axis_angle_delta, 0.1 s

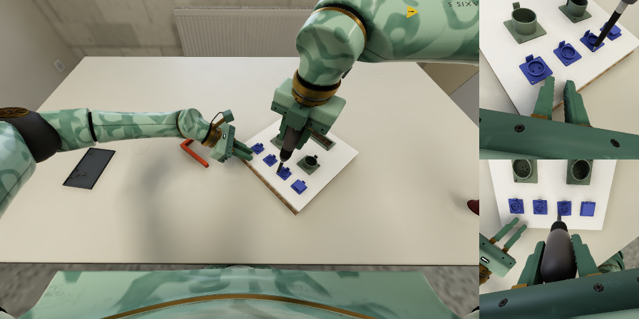R 418 -118 205, 1 0 -100, -58 -82 -1, 34. L 481 -29 47, -8 -81 -58, -100 10 0, 15. Base. Head 0 58. Camera 171 0 513, 53 0 -85, 0 -100 0

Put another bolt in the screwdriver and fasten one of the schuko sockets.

right position: 0.0 0.0 0.1; gripper: 0.0
left position: -0.1 0.0 -0.3; rotation: 0.97 0.10 -0.23 0.4
base: 0.0 0.0 0.0
